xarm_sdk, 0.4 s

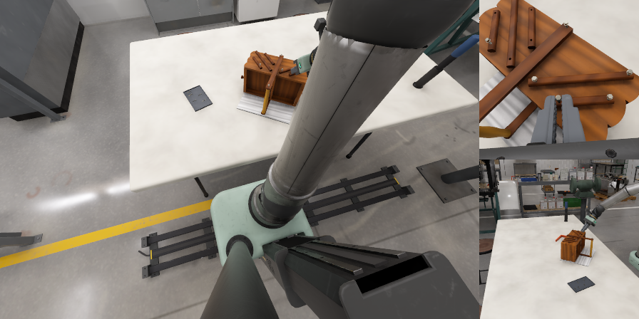R 486 -240 187, 64 9 -76, 15 -99 1, 6. Base. Camera -11 134 622, 39 -11 -91, -28 -96 0
arm.set_servo_cartesian([485.7, -239.7, 187.4, 179.4, -40.5, 8.9])
arm.set_gripper_position(46)
base.move(0.0, 0.0, 0.0)

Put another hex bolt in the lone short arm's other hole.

arm.set_servo_cartesian([486.2, -240.0, 185.9, 179.4, -40.5, 9.0])
arm.set_gripper_position(0)
base.move(0.0, -0.2, 0.0)
